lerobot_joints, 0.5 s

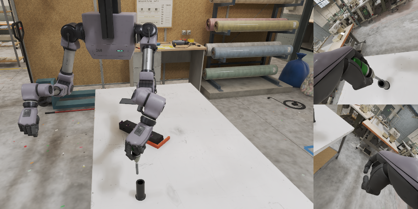R joints -1 16 117 19 -77 -2, 466 -315 200, 1 0 -100, 98 18 1, 0, tips 15 36 108, 22 56 110, 5 43 74, -11 40 66, -27 37 59. L joints 39 -1 74 22 -86 -37, 645 198 248, -4 2 -100, -75 67 4, 29, tips 15 -21 124, 22 -65 125, 5 -65 125, -12 -43 56, -28 -40 51. Torso joints 563. Base. Camera 1351 285 831, -89 -1 -45, -2 100 2
{"right_j1.pos": -1.3, "right_j2.pos": 15.6, "right_j3.pos": 116.8, "right_j4.pos": 18.6, "right_j5.pos": -76.6, "right_j6.pos": -2.4, "right_grip.pos": 0, "right_thumb_x.pos": 15.1, "right_thumb_y.pos": 36.4, "right_thumb_z.pos": 108.1, "right_index_x.pos": 21.7, "right_index_y.pos": 56.3, "right_index_z.pos": 109.9, "right_middle_x.pos": 5.0, "right_middle_y.pos": 43.4, "right_middle_z.pos": 74.1, "right_ring_x.pos": -11.3, "right_ring_y.pos": 39.7, "right_ring_z.pos": 66.0, "right_little_x.pos": -27.0, "right_little_y.pos": 37.3, "right_little_z.pos": 59.3, "left_j1.pos": 38.9, "left_j2.pos": -0.7, "left_j3.pos": 74.1, "left_j4.pos": 22.1, "left_j5.pos": -86.2, "left_j6.pos": -37.4, "left_grip.pos": 30, "left_thumb_x.pos": 15.1, "left_thumb_y.pos": -20.9, "left_thumb_z.pos": 123.9, "left_index_x.pos": 22.1, "left_index_y.pos": -65.1, "left_index_z.pos": 125.2, "left_middle_x.pos": 5.0, "left_middle_y.pos": -64.6, "left_middle_z.pos": 124.7, "left_ring_x.pos": -11.8, "left_ring_y.pos": -42.6, "left_ring_z.pos": 55.7, "left_little_x.pos": -27.7, "left_little_y.pos": -39.8, "left_little_z.pos": 51.0, "t1.pos": 562.9, "forward.pos": 0.0, "left.pos": 0.0, "turn_left.pos": 0.0}

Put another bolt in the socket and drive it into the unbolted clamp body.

{"right_j1.pos": -12.6, "right_j2.pos": 20.7, "right_j3.pos": 124.5, "right_j4.pos": 33.9, "right_j5.pos": -72.1, "right_j6.pos": -18.3, "right_grip.pos": 0, "right_thumb_x.pos": 15.2, "right_thumb_y.pos": 36.0, "right_thumb_z.pos": 108.1, "right_index_x.pos": 21.6, "right_index_y.pos": 57.3, "right_index_z.pos": 109.6, "right_middle_x.pos": 5.0, "right_middle_y.pos": 43.5, "right_middle_z.pos": 74.3, "right_ring_x.pos": -11.4, "right_ring_y.pos": 39.7, "right_ring_z.pos": 66.2, "right_little_x.pos": -27.2, "right_little_y.pos": 37.2, "right_little_z.pos": 59.4, "left_j1.pos": 41.5, "left_j2.pos": -0.2, "left_j3.pos": 75.0, "left_j4.pos": 33.0, "left_j5.pos": -90.6, "left_j6.pos": -44.1, "left_grip.pos": 14, "left_thumb_x.pos": 18.4, "left_thumb_y.pos": -52.5, "left_thumb_z.pos": 113.8, "left_index_x.pos": 20.1, "left_index_y.pos": -44.9, "left_index_z.pos": 117.8, "left_middle_x.pos": 5.0, "left_middle_y.pos": -46.8, "left_middle_z.pos": 116.3, "left_ring_x.pos": -11.6, "left_ring_y.pos": -42.7, "left_ring_z.pos": 55.6, "left_little_x.pos": -27.5, "left_little_y.pos": -39.9, "left_little_z.pos": 50.9, "t1.pos": 563.0, "forward.pos": -0.2, "left.pos": -0.1, "turn_left.pos": 0.0}
